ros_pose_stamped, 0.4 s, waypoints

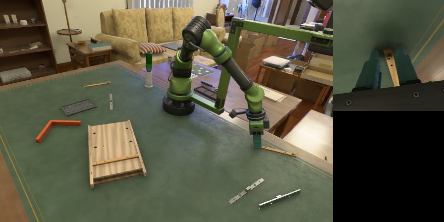R -28 424 780, -14 28 -95, -89 -45 0, 28. Camera 721 629 1331, -60 -60 -53, -73 69 5
pose: {position: {x: -0.0281, y: 0.4235, z: 0.7798}, orientation: {x: -0.840, y: 0.519, z: 0.133, w: 0.082}}
gripper: {position: 0.0278}

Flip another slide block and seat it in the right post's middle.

pose: {position: {x: -0.0279, y: 0.4236, z: 0.7765}, orientation: {x: -0.840, y: 0.519, z: 0.133, w: 0.082}}
gripper: {position: 0.0218}
